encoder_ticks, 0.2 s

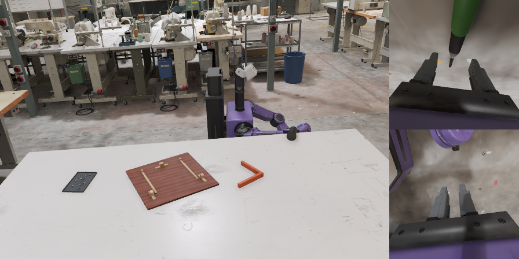R joints 105 30 66 105 75 84 -56, 461 -79 361, 0 0 -100, 98 21 0, 22. L joints 69 6 54 64 46 87 -47, 461 128 81, 4 46 -89, -99 10 1, 62. Torso joints 200. Base. Camera 0 -2097 1562, -11 90 -43, 99 9 -7
3247,2393,2795,3244,2903,3005,1412,22,2829,2111,2665,2781,2573,3033,1518,62,200,0,0,2048

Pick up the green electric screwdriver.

3247,2392,2795,3243,2903,3006,1412,22,2805,2100,2664,2746,2570,3013,1518,62,201,0,0,2048
